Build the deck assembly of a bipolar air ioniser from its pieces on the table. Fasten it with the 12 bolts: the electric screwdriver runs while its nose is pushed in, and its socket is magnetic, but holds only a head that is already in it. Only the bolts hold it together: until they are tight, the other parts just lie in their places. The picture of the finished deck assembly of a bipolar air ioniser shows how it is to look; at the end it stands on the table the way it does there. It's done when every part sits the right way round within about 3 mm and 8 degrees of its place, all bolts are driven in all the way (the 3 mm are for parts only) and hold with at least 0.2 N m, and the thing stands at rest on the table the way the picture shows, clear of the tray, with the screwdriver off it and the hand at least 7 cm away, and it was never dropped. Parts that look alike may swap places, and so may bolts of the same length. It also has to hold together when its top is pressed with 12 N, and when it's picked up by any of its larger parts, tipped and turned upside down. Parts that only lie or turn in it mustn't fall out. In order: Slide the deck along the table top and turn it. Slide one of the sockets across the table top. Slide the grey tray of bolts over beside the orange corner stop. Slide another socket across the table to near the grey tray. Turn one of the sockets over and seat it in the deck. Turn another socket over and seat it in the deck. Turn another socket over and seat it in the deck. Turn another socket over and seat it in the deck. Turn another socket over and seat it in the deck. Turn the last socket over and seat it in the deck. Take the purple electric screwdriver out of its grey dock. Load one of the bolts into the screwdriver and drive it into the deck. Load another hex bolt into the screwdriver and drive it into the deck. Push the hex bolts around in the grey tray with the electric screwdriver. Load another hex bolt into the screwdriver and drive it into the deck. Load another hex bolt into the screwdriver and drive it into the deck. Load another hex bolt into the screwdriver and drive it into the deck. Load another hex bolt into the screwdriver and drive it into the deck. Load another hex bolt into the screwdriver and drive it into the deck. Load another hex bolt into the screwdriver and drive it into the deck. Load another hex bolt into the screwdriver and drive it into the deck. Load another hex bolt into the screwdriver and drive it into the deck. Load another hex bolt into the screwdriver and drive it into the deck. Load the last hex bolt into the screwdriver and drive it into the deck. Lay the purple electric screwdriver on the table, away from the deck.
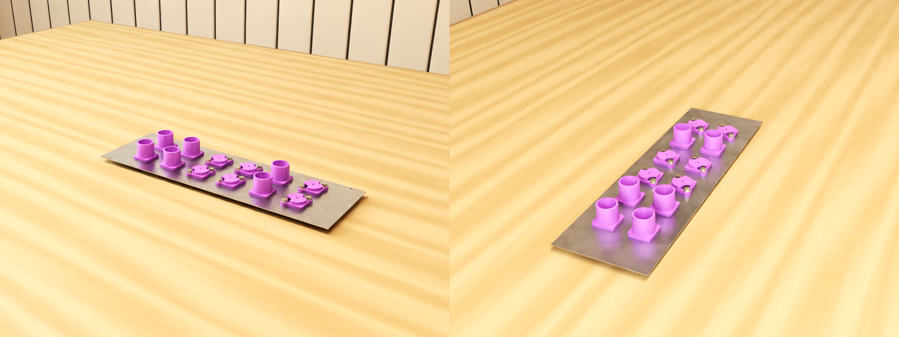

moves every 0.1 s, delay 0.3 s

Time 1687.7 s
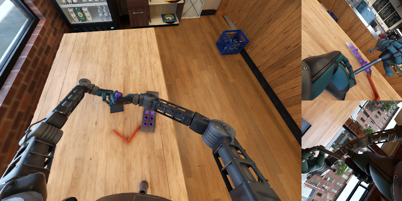C566 R443623318426486566435489425000t567595579i521530572m505527564r488529562e570613259 L437659314550524417422471445000t519461606i520449608m507455563r490457556e388612258 E507566

R500500500 L501501500498505501500
R501499501 L501500501498505501500
R500499502
hold
R499499500
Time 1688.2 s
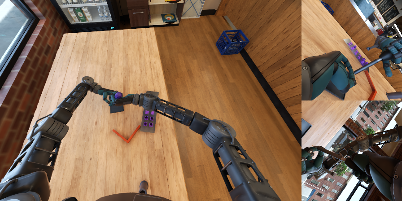C566 R444624318426486566435489425000t567595579i521530572m505527564r488529562e571613259 L438660314541522411417468454000t519461606i520449608m507455563r490457556e393612263 E507566

hold
R501498500
R501496500
R502495499
R502494499
